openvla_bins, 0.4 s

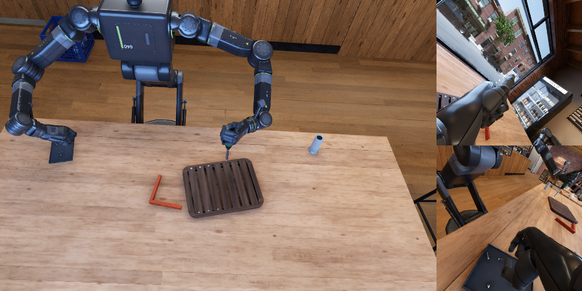R -674 -24 1337, -10 43 90, 97 -14 18, 4, tips 18 33 106, 18 61 108, 6 43 74, -10 40 66, -21 39 60. L -12 -66 1150, -99 -12 -10, 2 -69 72, 0, tips 65 -95 79, 21 -36 70, 5 -32 67, -11 -28 61, -28 -39 73. Base. Camera 1881, 6 -61 -79

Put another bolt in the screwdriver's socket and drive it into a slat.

128 128 128 128 128 128 11 128 128 128 128 128 128 128 128 128 128 128 128 128 128 128 128 134 134 128 128 128 0 128 128 128 128 128 128 128 128 128 128 128 128 128 128 128 128 128 128
